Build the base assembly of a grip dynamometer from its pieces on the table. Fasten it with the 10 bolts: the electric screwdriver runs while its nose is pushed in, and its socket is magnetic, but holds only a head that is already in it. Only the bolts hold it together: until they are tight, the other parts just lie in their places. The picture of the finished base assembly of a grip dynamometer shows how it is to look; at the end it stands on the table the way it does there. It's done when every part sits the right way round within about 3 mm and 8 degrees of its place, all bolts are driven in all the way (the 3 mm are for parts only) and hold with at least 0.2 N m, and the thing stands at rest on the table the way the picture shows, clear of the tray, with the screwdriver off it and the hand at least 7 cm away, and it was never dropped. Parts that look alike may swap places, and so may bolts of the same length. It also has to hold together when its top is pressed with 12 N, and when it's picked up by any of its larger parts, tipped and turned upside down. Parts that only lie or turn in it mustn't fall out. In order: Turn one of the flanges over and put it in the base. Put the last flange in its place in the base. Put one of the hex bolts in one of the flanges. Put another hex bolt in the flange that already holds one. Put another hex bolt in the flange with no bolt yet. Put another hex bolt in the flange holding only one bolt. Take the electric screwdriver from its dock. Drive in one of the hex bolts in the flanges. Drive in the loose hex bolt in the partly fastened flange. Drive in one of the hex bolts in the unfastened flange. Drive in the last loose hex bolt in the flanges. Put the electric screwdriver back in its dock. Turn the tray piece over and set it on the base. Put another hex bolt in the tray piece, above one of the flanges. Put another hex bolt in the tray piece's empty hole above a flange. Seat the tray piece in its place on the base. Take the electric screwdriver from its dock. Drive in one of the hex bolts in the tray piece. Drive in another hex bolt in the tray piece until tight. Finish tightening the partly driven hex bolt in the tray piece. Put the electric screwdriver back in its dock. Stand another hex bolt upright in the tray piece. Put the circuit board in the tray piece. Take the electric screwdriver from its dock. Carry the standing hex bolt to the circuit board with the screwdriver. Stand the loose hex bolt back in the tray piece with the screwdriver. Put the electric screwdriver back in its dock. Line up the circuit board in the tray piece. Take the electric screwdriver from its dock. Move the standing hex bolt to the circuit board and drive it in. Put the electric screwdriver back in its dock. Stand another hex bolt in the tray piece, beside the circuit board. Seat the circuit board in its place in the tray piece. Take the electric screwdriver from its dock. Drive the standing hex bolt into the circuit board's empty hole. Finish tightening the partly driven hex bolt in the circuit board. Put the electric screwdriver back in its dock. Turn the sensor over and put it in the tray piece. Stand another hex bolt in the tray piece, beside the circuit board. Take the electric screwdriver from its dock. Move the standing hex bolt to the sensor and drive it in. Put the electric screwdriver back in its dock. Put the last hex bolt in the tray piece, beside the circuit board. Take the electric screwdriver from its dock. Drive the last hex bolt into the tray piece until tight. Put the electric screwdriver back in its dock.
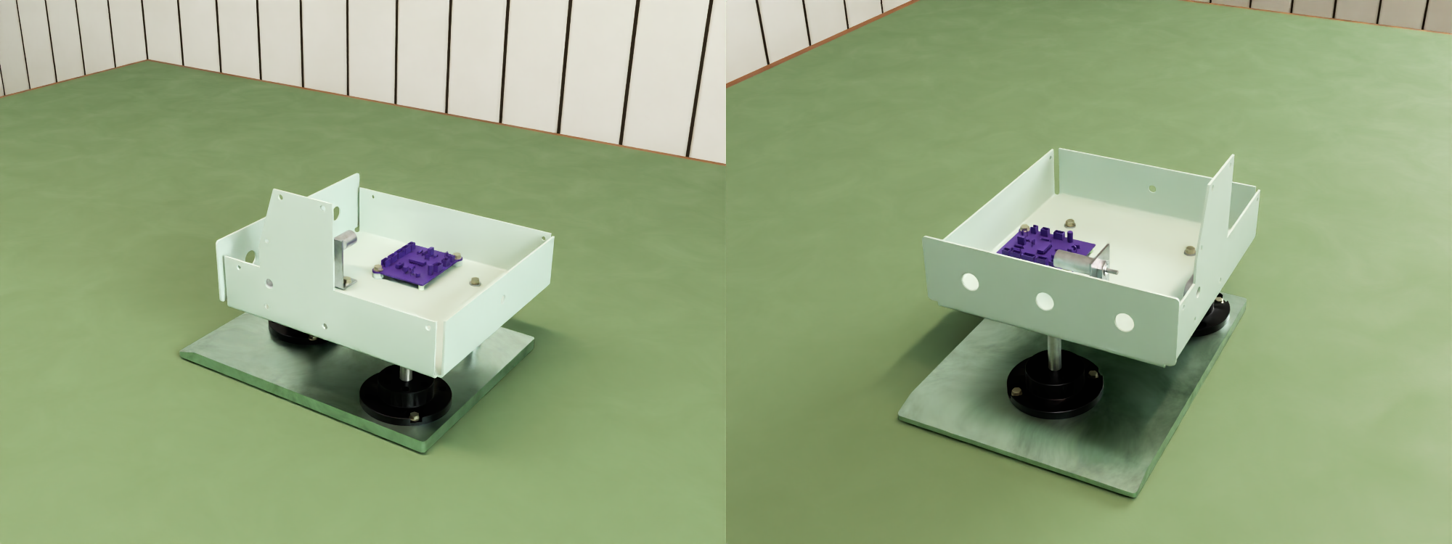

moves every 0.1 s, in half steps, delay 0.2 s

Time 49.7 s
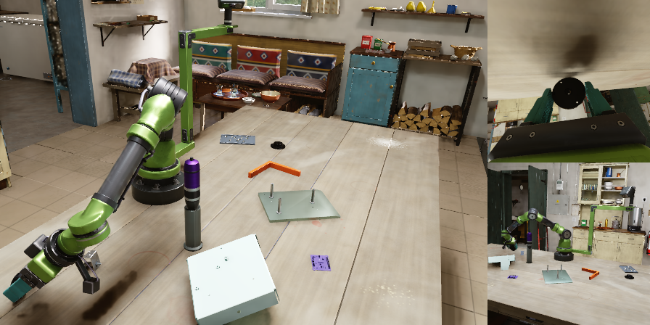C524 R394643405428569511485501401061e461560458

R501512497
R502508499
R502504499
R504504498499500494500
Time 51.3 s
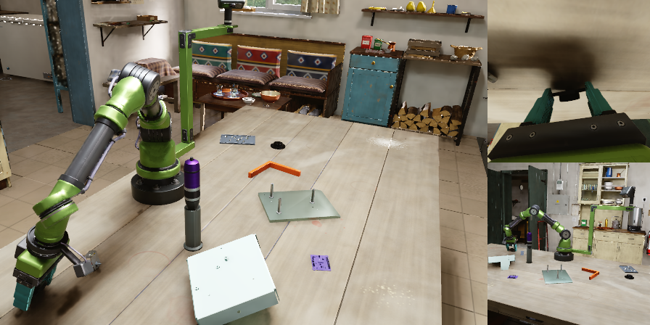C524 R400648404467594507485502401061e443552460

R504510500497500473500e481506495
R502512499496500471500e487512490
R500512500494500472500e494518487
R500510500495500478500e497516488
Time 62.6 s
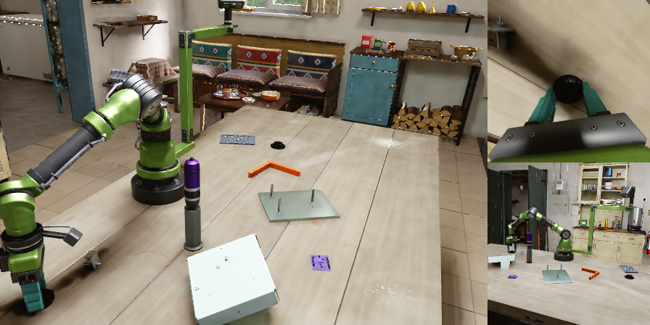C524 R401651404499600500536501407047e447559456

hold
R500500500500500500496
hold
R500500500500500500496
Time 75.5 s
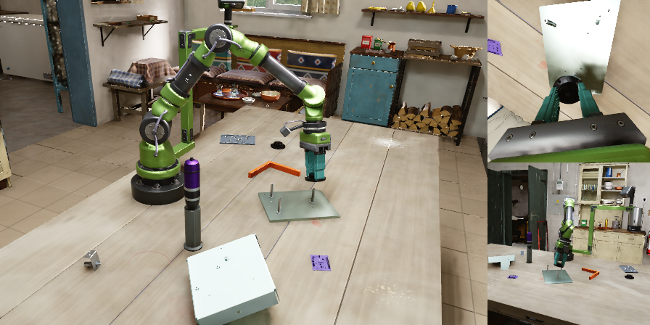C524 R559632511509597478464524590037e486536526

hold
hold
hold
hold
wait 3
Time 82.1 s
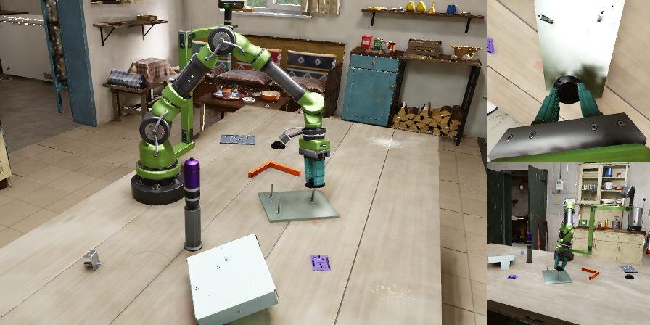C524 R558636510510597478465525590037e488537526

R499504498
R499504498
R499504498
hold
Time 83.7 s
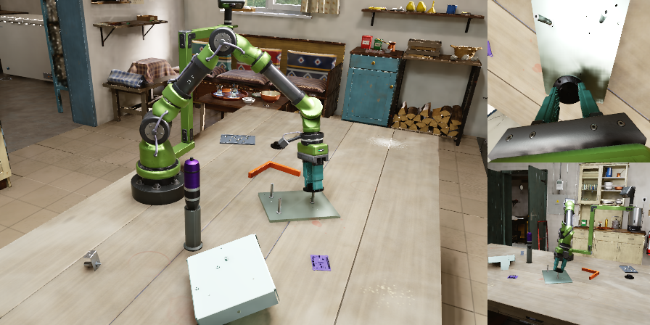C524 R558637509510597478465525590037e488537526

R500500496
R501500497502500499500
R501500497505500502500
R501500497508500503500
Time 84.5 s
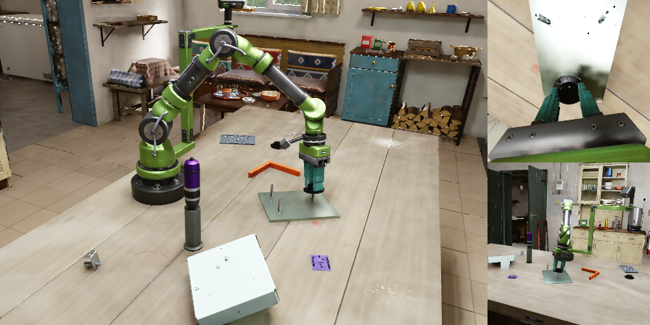C524 R558638509506599490464511593037e490538521

R499502498514502507500
R499502498511500506500
hold
hold
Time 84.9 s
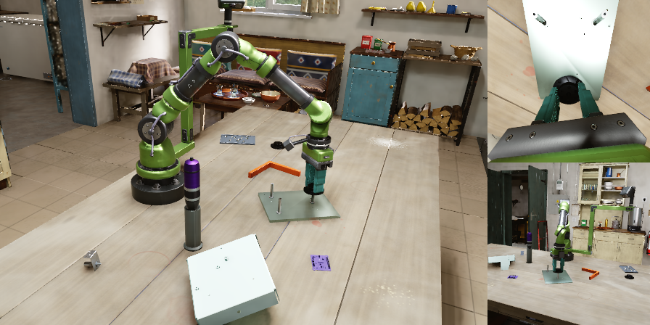C524 R558638509502600500464501593037e491540516

R499500498500500500500
hold
hold
hold
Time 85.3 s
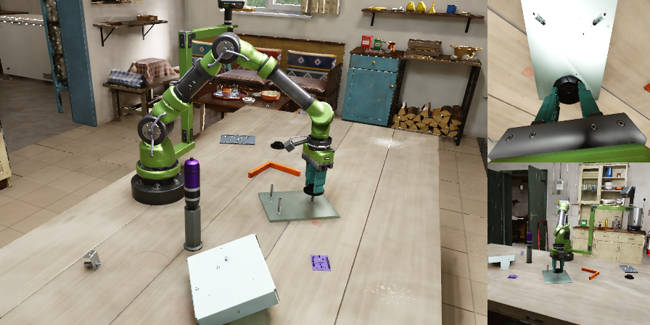C524 R558638509502600501464500593037e491540516

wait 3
R499512498
R501532497
R501542497
R502538499
R502528499
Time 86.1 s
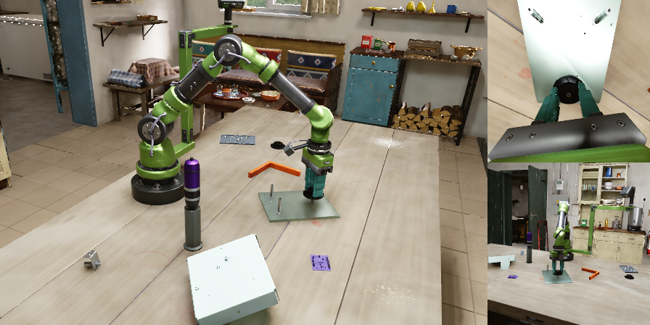C524 R558645509501600501464500593037e494542515

R502516499
R500508500
R500504500
hold
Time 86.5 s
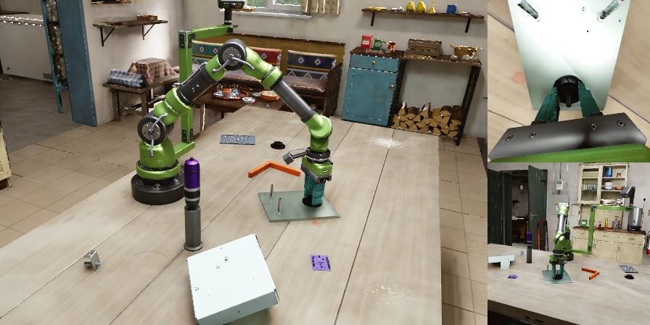C524 R558648509501600500464500593037e495544515

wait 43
R500506500
R500506500500498500500
R500506500500496500500
R499504498500494500500
R499504498498494501500
R500504500498494501500
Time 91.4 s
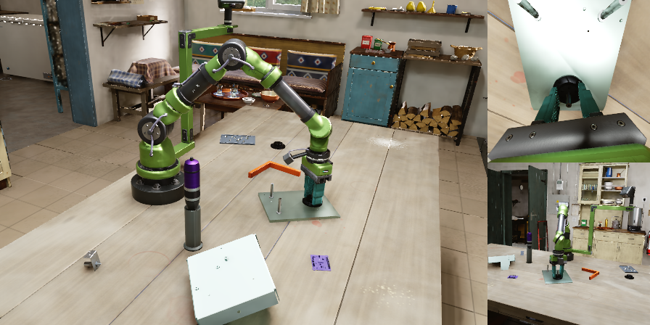C524 R558648509502600501463500593037e495544515

R500502500500494500500
R500502500500494500500
R500502500500496500500
R500502500500496500500
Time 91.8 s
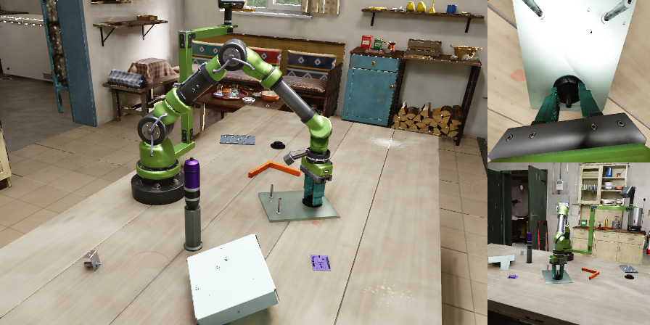C524 R558648509501600501459500591037e496544515

hold
R500502500500500500500
R500502500500504500500
R500500500500506500500
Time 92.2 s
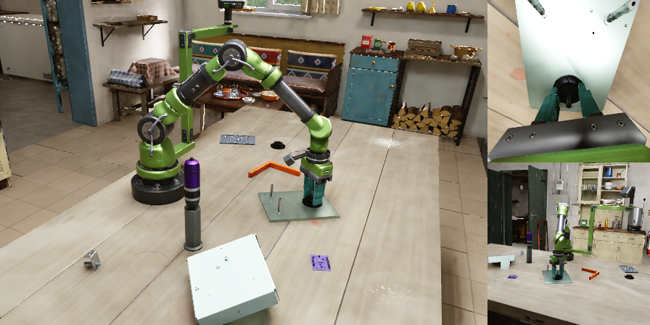C524 R558648509501600501457500590037e496544514

hold
hold
hold
hold
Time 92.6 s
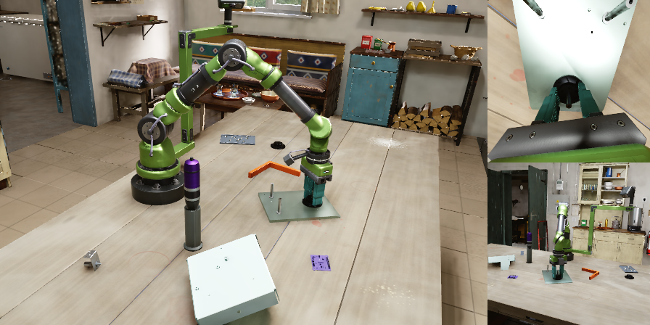C524 R558648509501600501459500591037e496544515

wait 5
R500502500500502500500
R500502500500504500500
R500504500
R500504500500504500500
R499504498500500500500
R499504498500498500500
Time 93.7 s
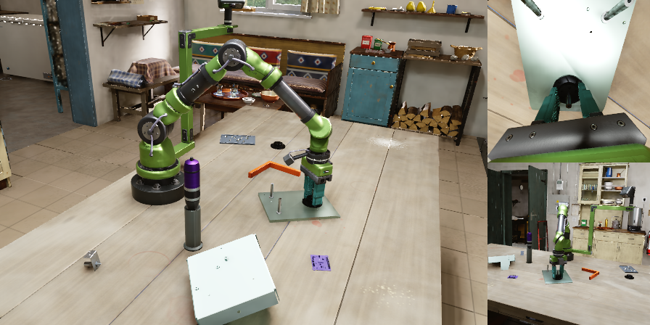C524 R558648509501600501461500592037e496544515

R499504498498496501500
R499504498498494501500
R499504498500498500500
R499504498500502500500
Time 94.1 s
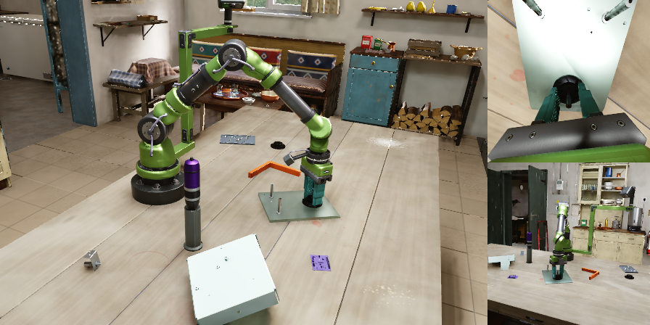C524 R558648509501600500458500591037e496544515

hold
hold
hold
hold
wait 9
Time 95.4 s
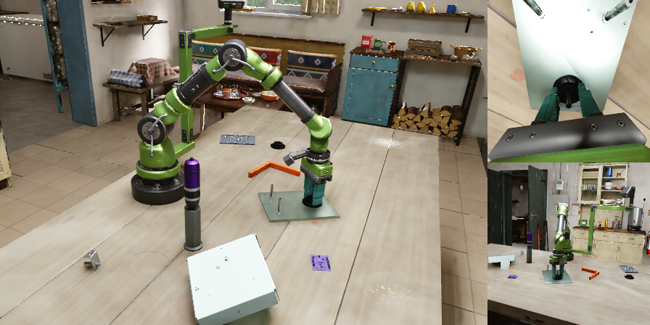C524 R558648509501600501459500591037e496544515

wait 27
R499502498
R497498499
R497498499500500500514
R497498499500500500511
hold
hold
hold
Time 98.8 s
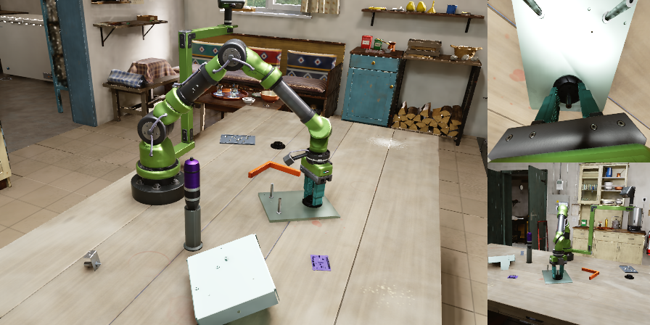C524 R558648509502600501459500591037e495544515

hold
R500492500
R502480499
R502466499
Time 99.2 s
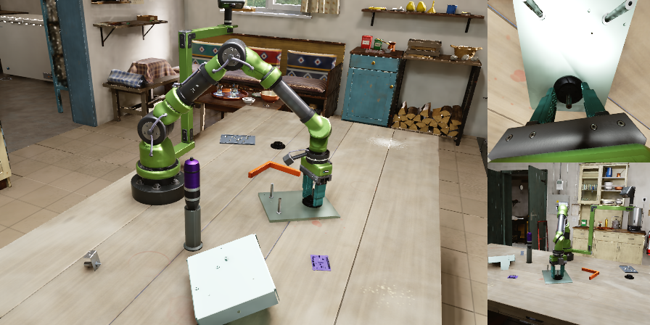C524 R558648509502600501459500591048e495544515

R500458500
R498458501
R500466500
R500478500
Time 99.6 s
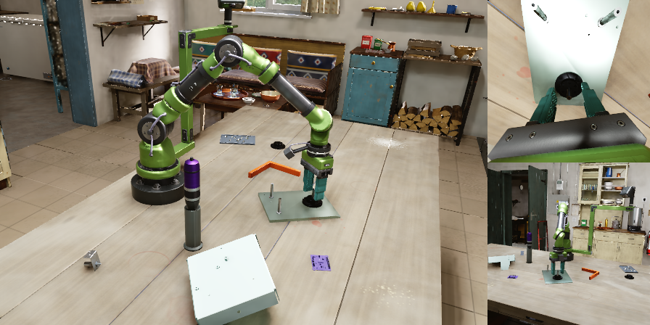C524 R558641508502600501459500591048e492540515

hold
R500498500
hold
hold
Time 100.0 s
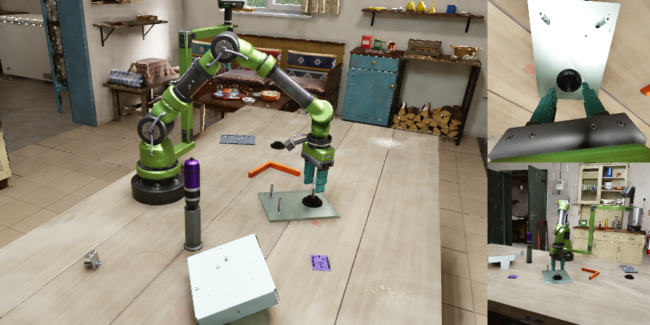C524 R558637508502600500459500591048e491540515

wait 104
R501498502
R501486506
R502472514500498500505
R505474541500492500500
R508488575500488500500
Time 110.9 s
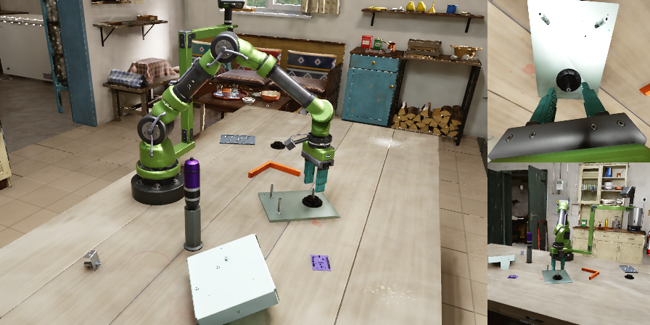C524 R558634510502600500459500591048e490539516

R512500597498486501500
R510504604498484501500
R507504606500482500500
R504504605500482500504
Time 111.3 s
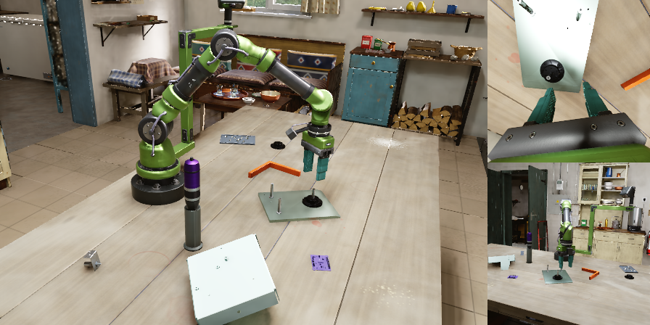C524 R560633526501600500451501587053e491539523

R501504602500484500500
R496502602500484500500
R493502603502484499500e503512547
R491502604502484499503
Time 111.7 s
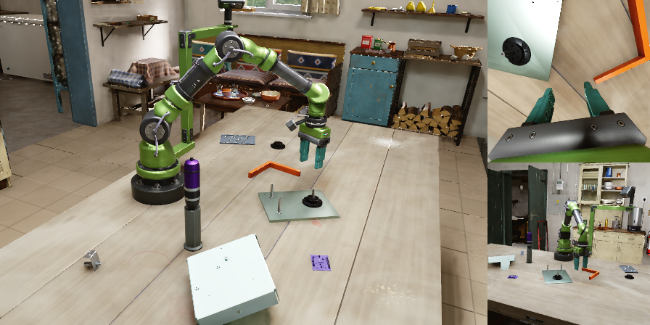C524 R560633550501600500439501579057e493542531

R488504603500484500500
R486502604500484500500
R484500603500484500500
R481500602500484500500
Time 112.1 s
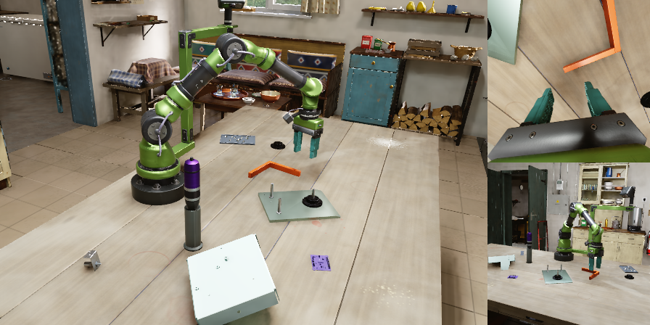C524 R558634573501600500430501572060e493545541

R478502601500484500500
R476504600500484500506
R474504601500484500500
R470502602502484499500e507534536
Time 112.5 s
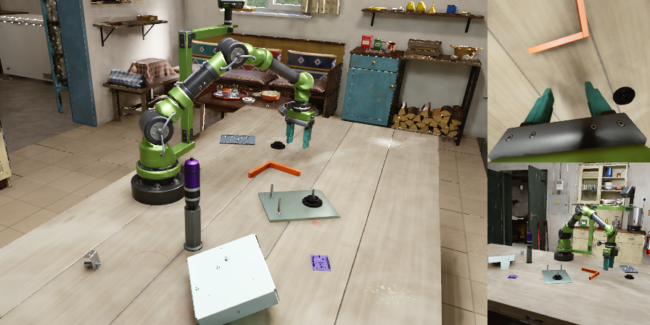C524 R553634594501600500422501563060e494550552

R467502599502484499500e514538527
R466502593500486500500e515542529
R466504587500488500497e511546535
R470504576500488500500e506544534
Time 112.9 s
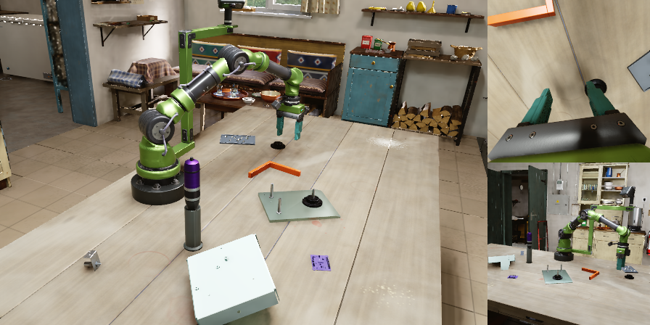C524 R547635613501600500416501555066e496558559

R481512552502492499500
R490520528502496499507e508526509
R498518510
hold
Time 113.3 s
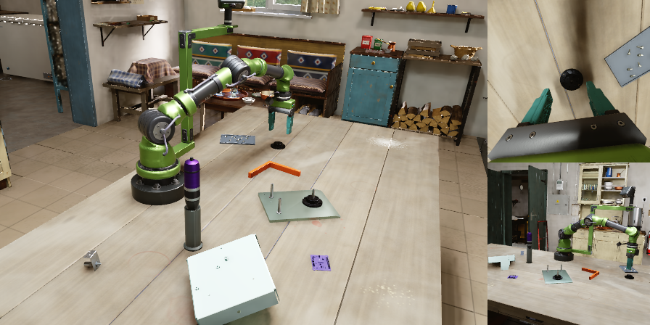C524 R542636627501600500413501549063e497566564

hold
hold
hold
hold
hold
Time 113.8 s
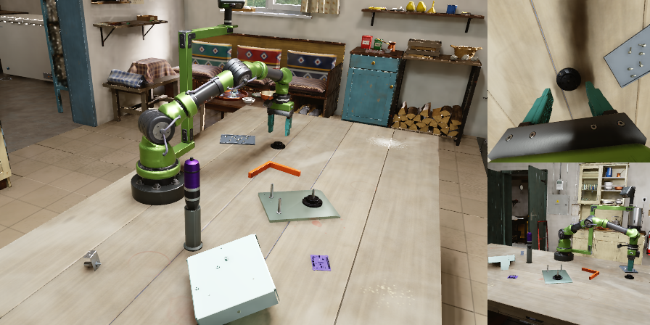C524 R542638627501600501412501548063e498566564

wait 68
R500500500500500500496
R500508500
R500518500
R499528498
R499532498500502500505
R500534500501504502505
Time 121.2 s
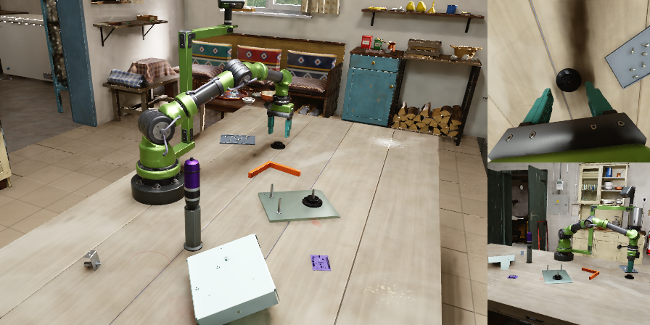C524 R542641627501600501412501548059e498567564

R502534499501502502505
R502530499500502500505
R499526498
R500516500
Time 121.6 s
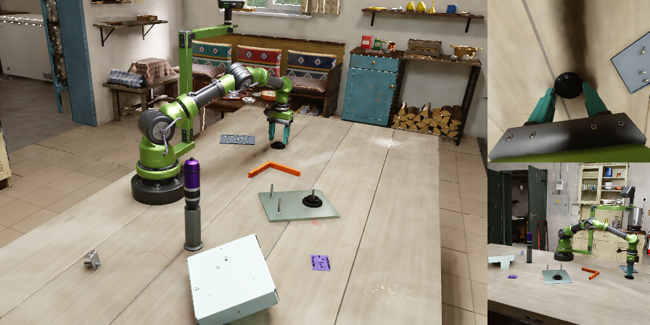C524 R542648627500600501413500550049e499570565

hold
hold
R500500500500500500496
hold
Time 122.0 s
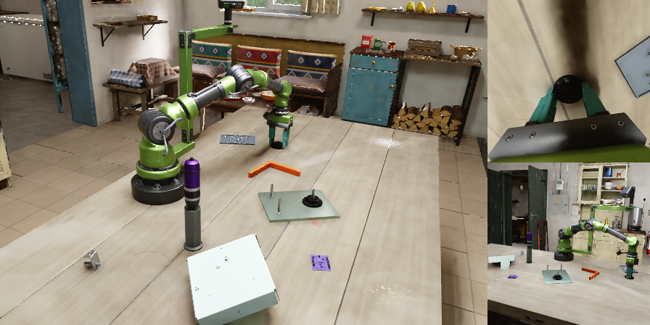C524 R542650627501600501414500550045e500571565

R500500500500500500496
hold
R500500500500500500496
hold
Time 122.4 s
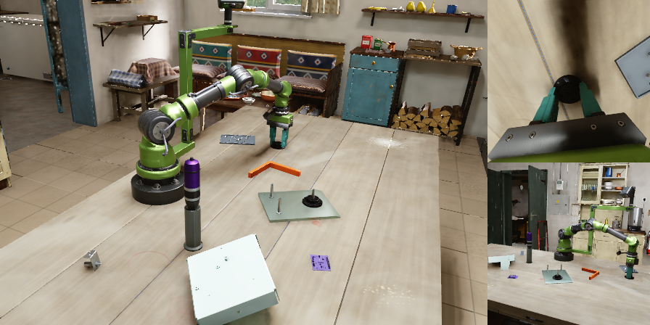C524 R542650627501600501414500550041e500571565

R500500500500500500496
hold
R500500500500500500496
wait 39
R500494500
R499476498
R501458487500498500500
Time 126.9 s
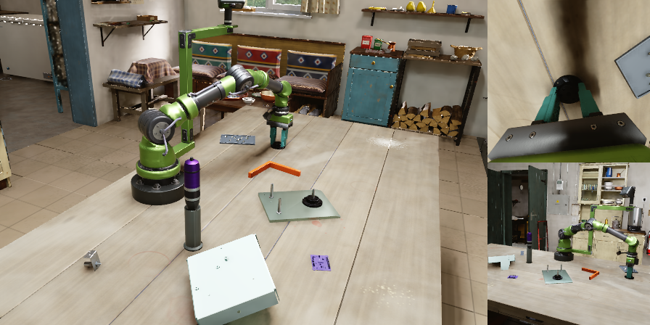C524 R542650627500600501414500550037e500571565

R504460455497494499500
R510472422496488500500
R512482401494484501500
R510484393494484501500
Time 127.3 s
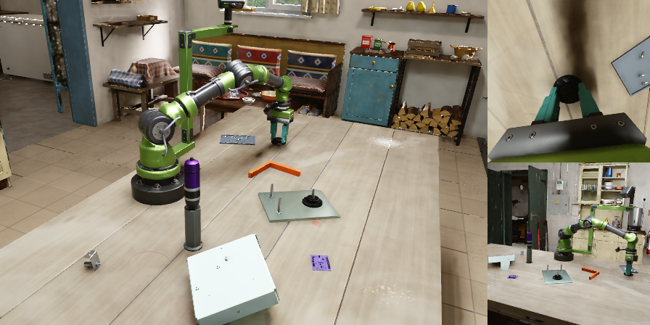C524 R542644621501600500412501548037e500562558

R507484390492484501500e499452426
R504484389492484501500
R502484388492484501500
R497484388494482501500
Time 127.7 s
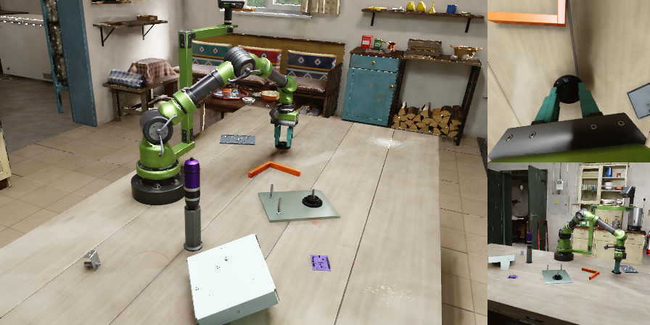C524 R544640598501600495407503536037e499552542

R492482390492482501500
R485482391492482501500
R482484392492482501500
R480484393493484503500
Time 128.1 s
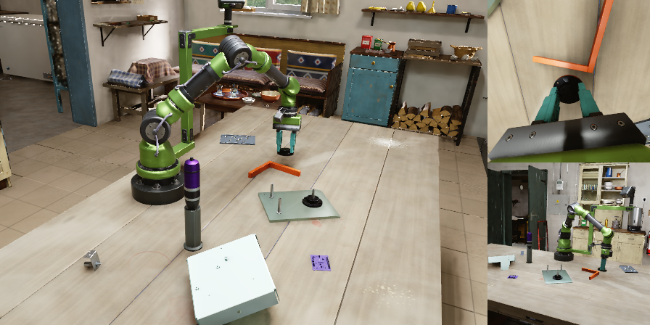C524 R543637574502599490403504524037e493542529

R481482395493484503500
R480482393492482501500
R475482393492480501500
R471482393491482504500
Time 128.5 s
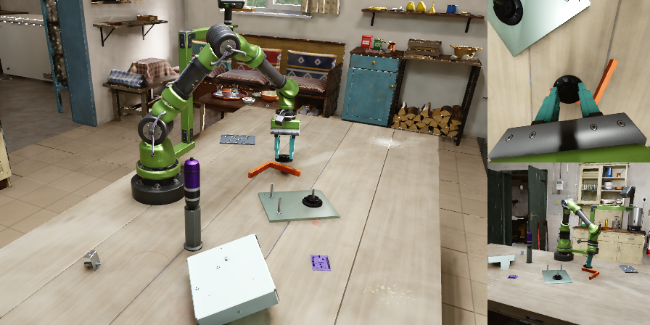C524 R539634552502599486401504511037e484534520

R465482395491482504500
R463486400491482504500
R466488412493482503500
R472494429493486503500
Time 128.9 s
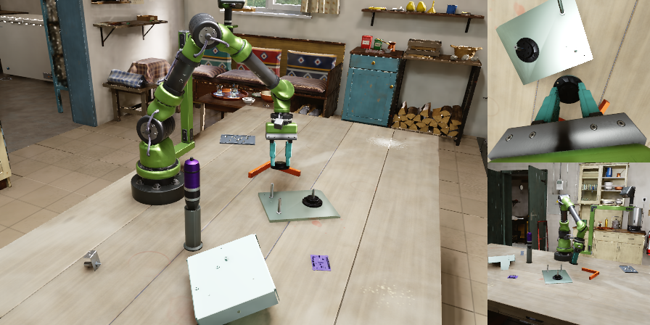C524 R531630526503598479400502495037e472528514

R484510457496492502500
R495522483
R500518496
hold
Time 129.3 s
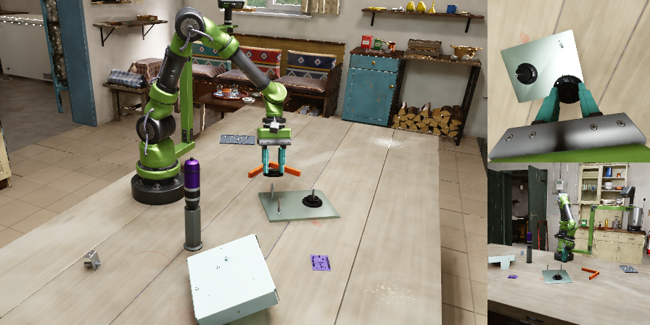C524 R527631516503597477401501488037e468526513

hold
hold
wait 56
R500504500
R497510499500496500500e507504491
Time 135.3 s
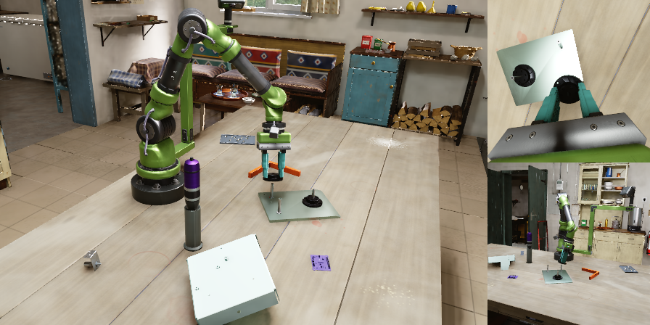C524 R528633516503597477401501488037e469527513

R497514497
R498514496500496500500
R499510498
R499508498500498500500
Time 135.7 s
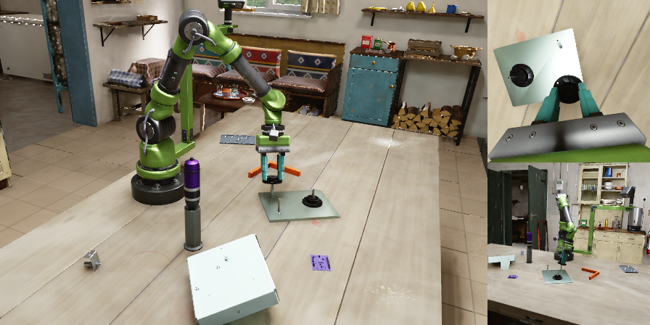C524 R527636516504597477401500486037e470528511

R499506498
R500504500
R500504500
hold
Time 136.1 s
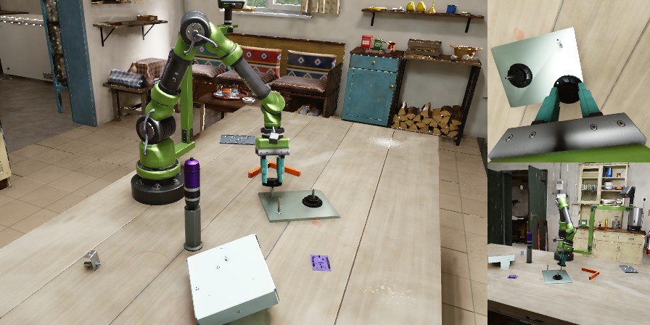C524 R527637515504597477401501485037e471528511

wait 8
R499502498
R499500498
R498498496
hold
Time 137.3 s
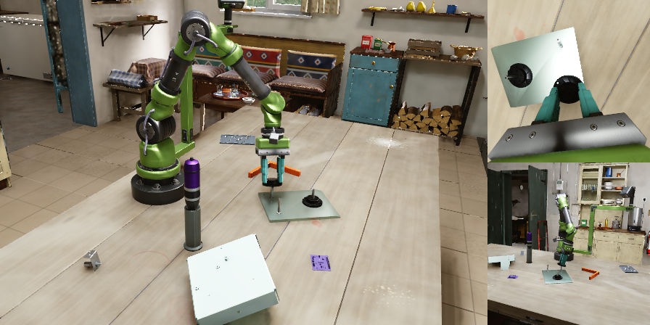C524 R527637515504597477401501485037e471528511

R499500498
R498500496
R498500496503500501500
R498502496505500502500
